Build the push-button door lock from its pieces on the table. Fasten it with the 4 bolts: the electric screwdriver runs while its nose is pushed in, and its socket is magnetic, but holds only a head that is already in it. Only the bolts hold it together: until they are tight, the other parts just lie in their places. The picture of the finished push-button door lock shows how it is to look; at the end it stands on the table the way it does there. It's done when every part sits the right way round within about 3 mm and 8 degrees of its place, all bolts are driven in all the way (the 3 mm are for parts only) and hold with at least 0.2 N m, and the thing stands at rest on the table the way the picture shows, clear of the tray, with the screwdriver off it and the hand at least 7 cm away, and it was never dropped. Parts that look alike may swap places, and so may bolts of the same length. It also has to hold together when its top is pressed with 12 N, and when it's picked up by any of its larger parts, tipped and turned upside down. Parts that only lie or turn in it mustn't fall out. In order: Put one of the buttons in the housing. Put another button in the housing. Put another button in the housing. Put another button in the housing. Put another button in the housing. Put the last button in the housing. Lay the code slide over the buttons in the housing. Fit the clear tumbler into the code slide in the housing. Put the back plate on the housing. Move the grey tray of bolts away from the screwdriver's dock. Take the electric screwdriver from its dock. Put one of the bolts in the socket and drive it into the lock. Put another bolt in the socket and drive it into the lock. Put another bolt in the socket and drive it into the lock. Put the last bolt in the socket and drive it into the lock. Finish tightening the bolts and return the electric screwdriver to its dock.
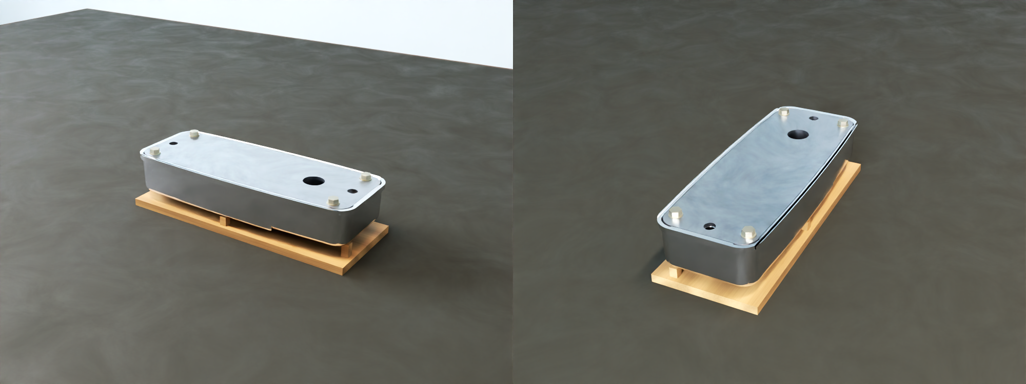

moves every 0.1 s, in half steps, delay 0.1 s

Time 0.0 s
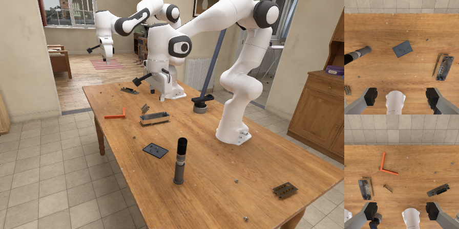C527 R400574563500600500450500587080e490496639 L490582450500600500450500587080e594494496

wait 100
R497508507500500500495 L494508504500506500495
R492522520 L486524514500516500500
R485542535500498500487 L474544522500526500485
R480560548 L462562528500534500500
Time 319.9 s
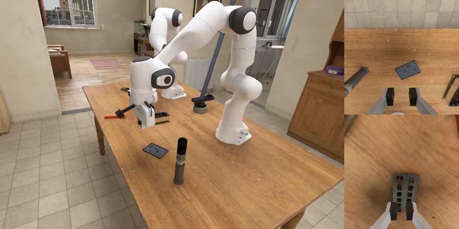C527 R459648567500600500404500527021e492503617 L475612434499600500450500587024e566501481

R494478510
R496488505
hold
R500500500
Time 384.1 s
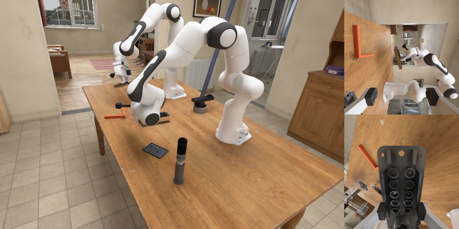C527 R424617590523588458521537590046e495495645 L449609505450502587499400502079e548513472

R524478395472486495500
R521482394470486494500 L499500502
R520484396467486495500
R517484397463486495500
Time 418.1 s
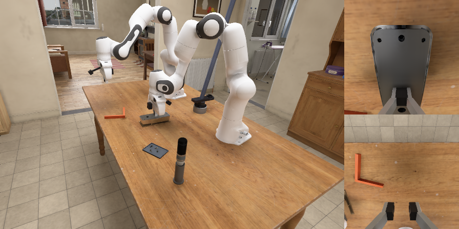C527 R392612577500600500450500587023e478500633 L484647529500600499545499411000e550508500

L500500504
L502500501
L504500502
L506502502
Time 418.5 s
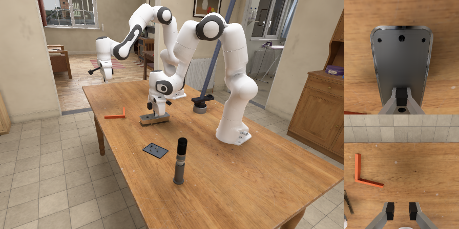C527 R392612577500600500450500587023e478500633 L484647529500600499545499411000e549508498

L508502506
L508502506
L508502506
L509502504
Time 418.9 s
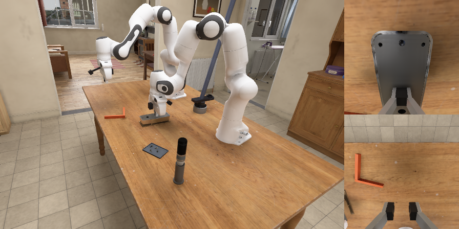C527 R392612577500600500450500587023e478500633 L485647530500600499545499411000e549508499

L511502505
L511502505
L509502504
L507502503
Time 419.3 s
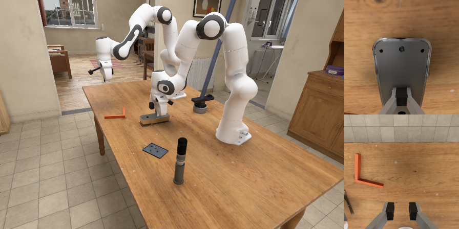C527 R392612577500600500450500587023e478500633 L487647531500600499545499411000e550507499

hold
hold
hold
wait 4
Le490506472
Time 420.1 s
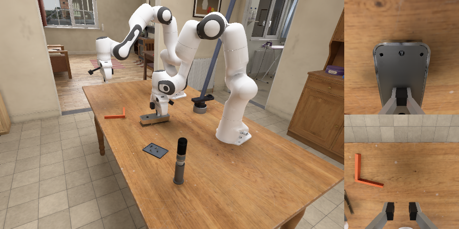C527 R392612577500600500450500587023e478500633 L488647531500600499545499411000e550507499

hold
L500502500
hold
hold
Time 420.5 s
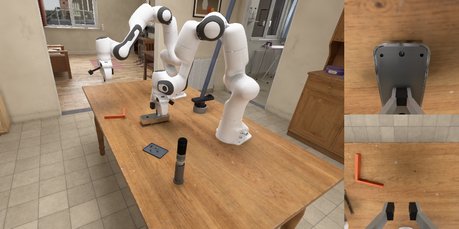C527 R392612577500600500450500587023e478500633 L488647532500600499545499411000e549508496

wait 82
L500494500
L500482500500498500514
L499468497500492500508
L497460492500482500518
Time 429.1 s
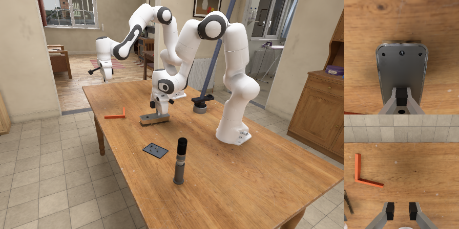C527 R392612577500600500450500587023e478500633 L488645532500600499546499411005e551507496

L499462482500466500500
L500468474500452500524
L502478460500442500500
L503486445500434500516
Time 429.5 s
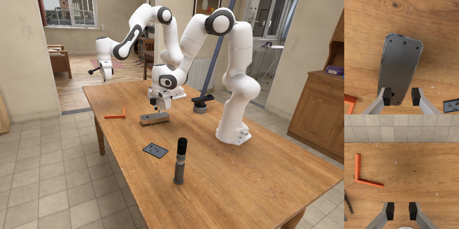C527 R392612577500600500450500587023e478500633 L488637527500600500569500428032e559502496

L504492428500430500500
L500494418500430500515
L501502409498434499500
L503506406498436499512
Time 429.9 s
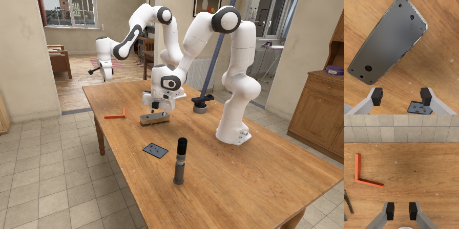C527 R392612577500600500450500587023e478500633 L488636511500600500596500472062e564500495

L504510402500438500500
L503510399499440502506
L503514399498440499500
L503518399498442499500
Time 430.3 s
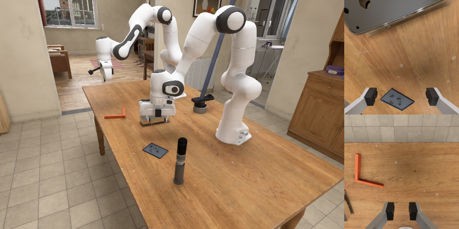C527 R392612577500600500450500587023e478500633 L489638490500600500598500519080e564500490

L503518399500442500500
L503516399499440502500
L502512401499442502500
L503510406500444500500
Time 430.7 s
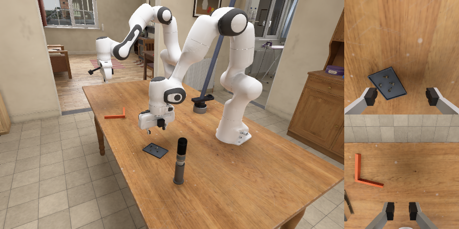C527 R392612577500600500450500587023e478500633 L490641469500600500580500560080e561502484

L503508419498450499500
L504506439498460499500
L502504464500476500500
L502500486
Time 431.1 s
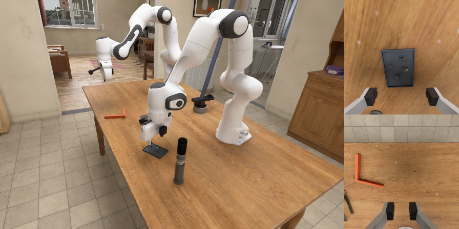C527 R392612577500600500450500587023e478500633 L490643453500600500556500583080e559504479

L501500498
L500500500497500501500
hold
hold
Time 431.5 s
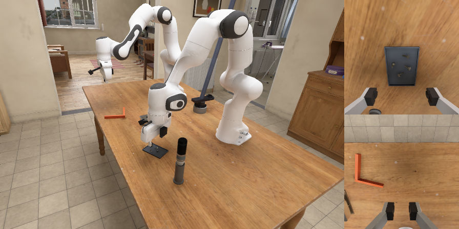C527 R392612577500600500450500587023e478500633 L491643452500600500554500584080e559504478

hold
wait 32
L500510500503500499500
L497530501506500496500
L497544501507500494500
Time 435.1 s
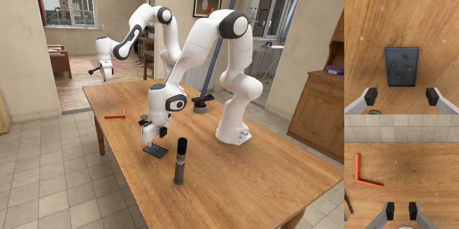C527 R392612577500600500450500587023e478500633 L490645452500600501554499584080e558505478

L497546501507500494500
L496540498505500498500
L498534499505500498500
L498524499
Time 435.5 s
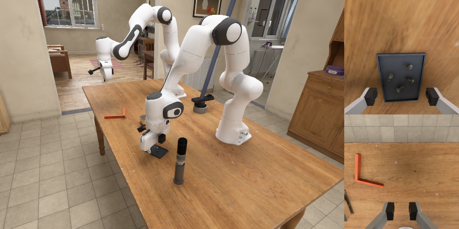C527 R392612577500600500450500587023e478500633 L490654452504600506554493584080e551510474

L499516502
L503510503
L502504505
L503504503497500503500
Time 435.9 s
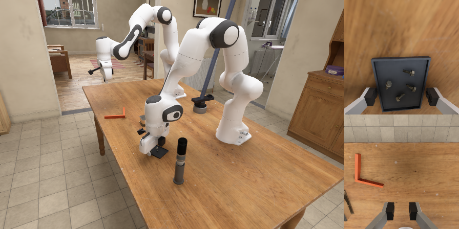C527 R392612577500600500450500587023e478500633 L490657452504600507554492584080e549513472

L503504503494500504500
L504504502492500503500
L501506503491500505500
L501506503494500504500
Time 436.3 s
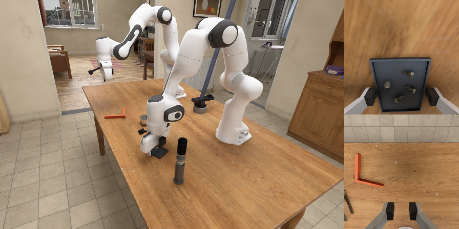C527 R392612577500600500450500587023e478500633 L490658453501600502554498584080e548513473

hold
hold
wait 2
L501502503500500500460e504500491
L501502503500500500460
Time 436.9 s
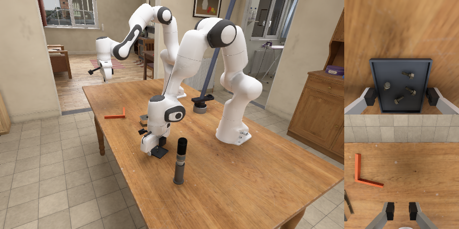C527 R392612577500600500450500587023e478500633 L490658453500600500554500584080e547513474

L501502503501500498460
L503502503501502498490
L503502503501502498490
L503502503501500498490
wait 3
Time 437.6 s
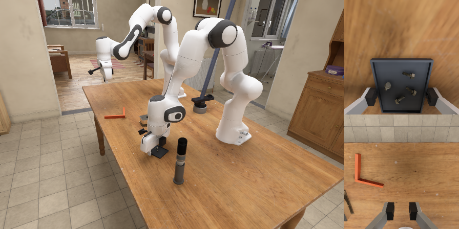C527 R392612577500600500450500587023e478500633 L490658453500600499554501584078e547513473

hold
hold
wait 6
L500502500502500501500
hold
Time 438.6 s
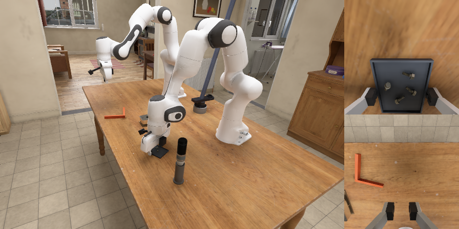C527 R392612577500600500450500587023e478500633 L490658453500600499554501584078e547513474

hold
hold
hold
hold
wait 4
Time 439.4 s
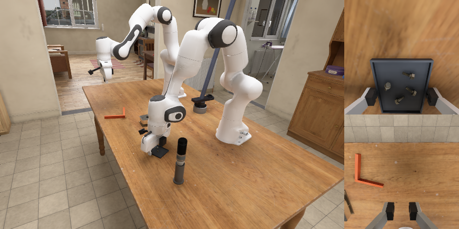C527 R392612577500600500450500587023e478500633 L490658453500600499554501584078e547513474

hold
hold
hold
hold
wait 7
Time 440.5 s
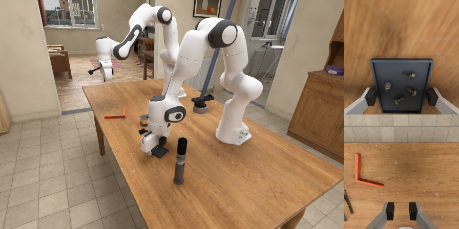C527 R392612577500600500450500587023e478500633 L490658453499600500554501584078e547513474

hold
hold
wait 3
R499500502
R492494514 L500490500501498498500
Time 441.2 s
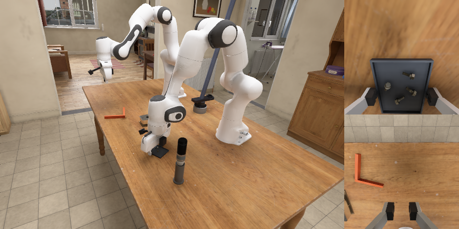C527 R392612577500600500450500587023e478500633 L490658453499600500554501584078e547513473

R481486529 L499478502501496498500
R470478550 L494460510500488500500
R464472565 L487440521499478502500
R460470574 L480436542500468500500
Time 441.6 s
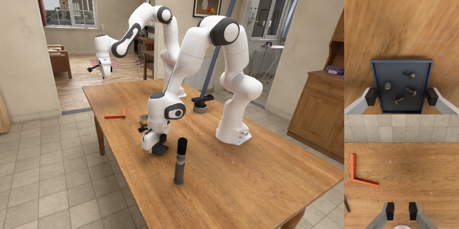C527 R389609583500600500450500587023e479500635 L490655454500600500550500586078e550511475

R460472570 L475440561500462500500
R464476561 L470452578500464500500
R471478549 L464458587500468500500
R484486528 L461464592500472500500
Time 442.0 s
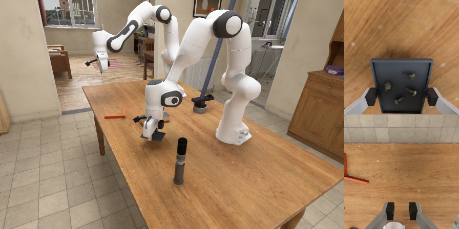C527 R380603599500600499450500587023e479499639 L484643469500600500523500597078e556505484

R493496512 L458466595500474500500
L459472598500478500500
L459476598500480500500
L461480599500482500500
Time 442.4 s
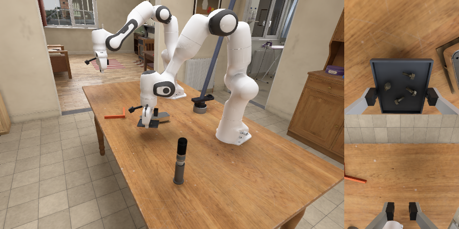C527 R378602602500600500450500587023e479499640 L476637489500600500503500600078e556504492

L461482599502484501500
L459484598502486501500
L459490598500486500500
L457492599499486502500
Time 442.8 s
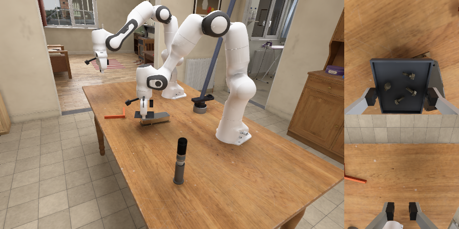C527 R378602601500600500450500587023e479499640 L467635510500600500490500600078e553506498

L458494600501486503500
L457494599502486501500
L455498598502488501500
L455500596500488500500
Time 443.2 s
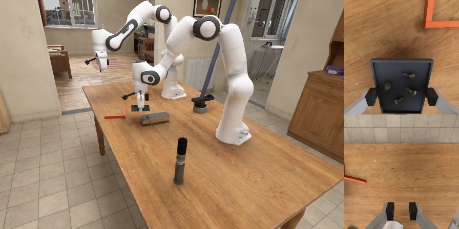C527 R378602601500600500450500587023e479499640 L459635529500600500480500598078e547510505

L455502596499488502500
L457504599501490503500e469542548
L458508600501490503500
L461512599501490503500
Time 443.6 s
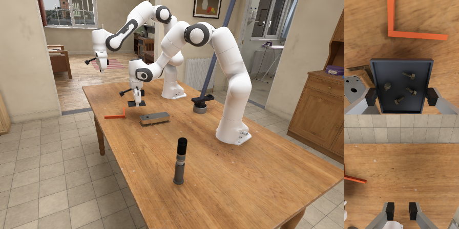C527 R378602601500600500450500587023e479499640 L449637552501600500470500595078e539519514

L459514598501490503500
L458518595502490501500
L458520591502490501500
L460530585501490503500
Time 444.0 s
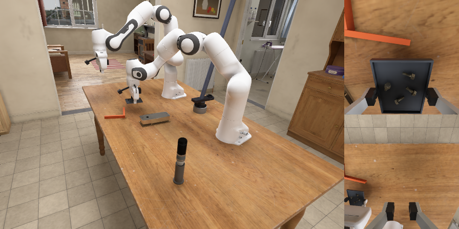C527 R378602601500600500450500587023e479499640 L440642573501600500462500593078e533531524

L463538578501490503500
L472544562499492502500
L479544545501494503500
L488536528501496503500
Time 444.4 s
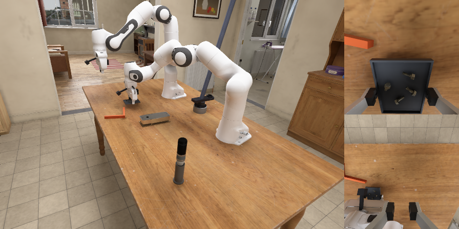C527 R378602601500600500450500587023e479499640 L433651588501600500456501590078e528549532

L496526509
L497510501
L498500499502500501500
hold
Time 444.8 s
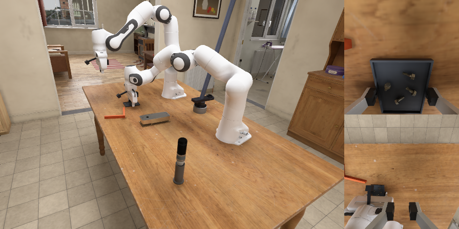C527 R378602601500600500450500587023e479499640 L433657591500600500454500589078e526557535

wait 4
L500496500
L500498500
L500500500
L500500500
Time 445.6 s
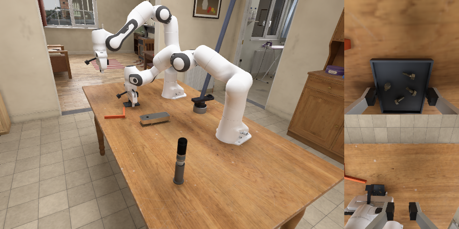C527 R378602601500600500450500587023e479499640 L433657591500600501454499589078e526557535

L500498500
L500498500
L500498500
L500500500
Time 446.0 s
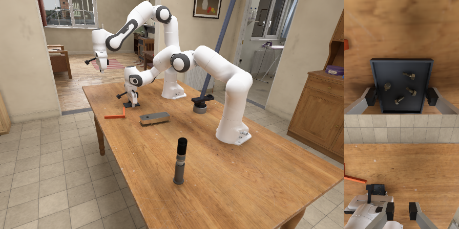C527 R378602601500600500450500587023e479499640 L433658591500600500454500589078e526557535

L500502500
L500504500
L500494500500500500500
hold
